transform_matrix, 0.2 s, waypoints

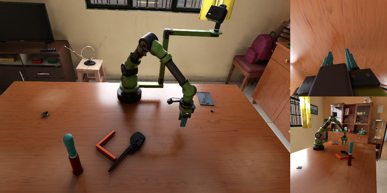R 299 306 52, 0 0 -100, 100 -3 0, 41. Camera 1037 26 797, -79 7 -61, 4 100 5
matrix: 0.034 0.999 -0.002 0.299 0.999 -0.034 -0.002 0.306 -0.002 -0.002 -1.000 0.052; gripper: 0.041

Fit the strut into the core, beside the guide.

matrix: -0.080 0.997 -0.001 0.271 0.997 0.080 -0.002 0.350 -0.002 -0.002 -1.000 0.050; gripper: 0.048
